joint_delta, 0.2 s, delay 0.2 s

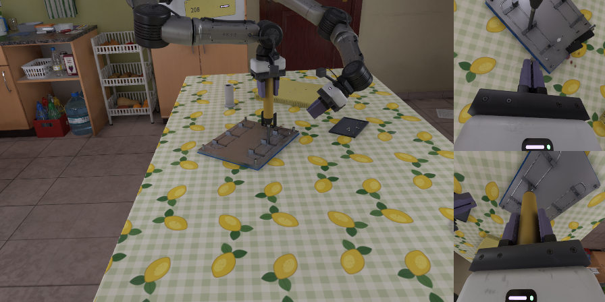R joints 78 18 -94 92 78 -83 -93, 511 -19 196, 0 0 -100, -21 -98 0, 31. L joints 59 28 -79 60 122 -71 -97, 565 119 113, -29 -72 -63, -93 37 0, 2. Torso joints 399. Base. Camera 1434 -613 571, -80 38 -47, 46 89 -6

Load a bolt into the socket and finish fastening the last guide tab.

R503502503505505496501469 L500501500502500501501499
